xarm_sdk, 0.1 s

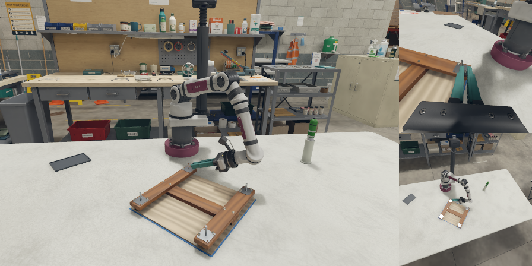R 256 37 814, -46 -80 -37, -87 49 1, 6. Camera 1093 -66 1278, -92 13 -36, 13 99 2
arm.set_servo_cartesian([256.4, 36.9, 813.5, 178.4, -68.0, -118.2])
arm.set_gripper_position(64)

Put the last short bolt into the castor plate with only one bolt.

arm.set_servo_cartesian([257.7, 37.5, 811.2, 178.4, -67.9, -118.2])
arm.set_gripper_position(0)
